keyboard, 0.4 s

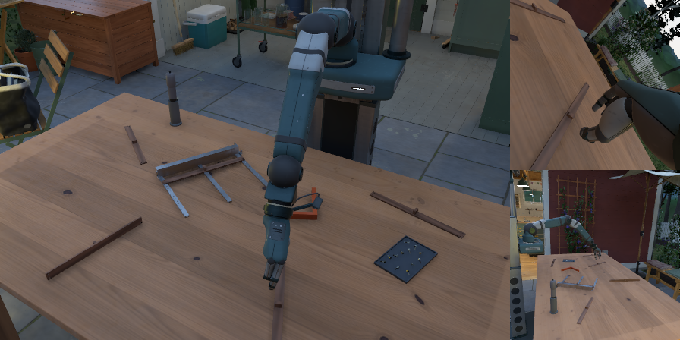R 32 793 760, -11 99 1, -17 -1 -99, 25, tips 15 20 125, 15 75 125, 7 44 74. Base. Camera 880, -1 55 83, 100 1 0

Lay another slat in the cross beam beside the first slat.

> f15 s15 q1 x8 thumb 0 1 -1 index 0 -2 0
